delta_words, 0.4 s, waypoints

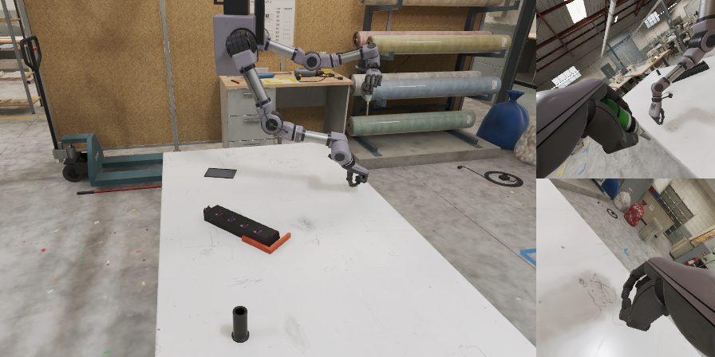R 421 803 1524, 7 99 -7, 90 -3 44, 0, tips 15 41 108, 21 51 110, 5 44 66, -12 42 58, -28 39 53. L 511 449 1863, -10 89 -44, 12 45 88, 28, tips 15 -20 124, 22 -64 125, 5 -63 124, -12 -43 56, -28 -40 51. Base. Camera 831, 1 45 89, 100 -2 0

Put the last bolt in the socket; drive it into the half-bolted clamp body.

R up 7 away 1 open 1t502504498i500496497m500500500r500500499l500500500 L up 1 tipaway 0 close 15t503470491i500514495m499513494r500500500l500500500 B500500500
